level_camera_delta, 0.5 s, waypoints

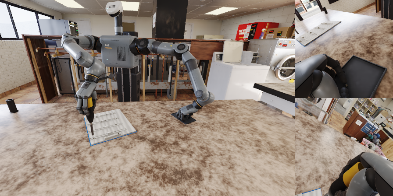R -270 311 580, 1 100 -4, -29 -4 -96, 27, tips 17 27 123, 26 71 125, 6 70 124, -14 42 56. L 261 483 810, 3 96 26, 100 -4 5, 1, tips 18 -33 108, 25 -59 109, 6 -44 75, -13 -40 67. Base. Camera 1245, 1 38 92, 100 -2 0

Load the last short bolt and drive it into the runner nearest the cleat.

R500499500500500500484t504533487i500483495m499484493r500500500 L500500501500500500499t500495500i500505500m500500500r500500500 B500500500
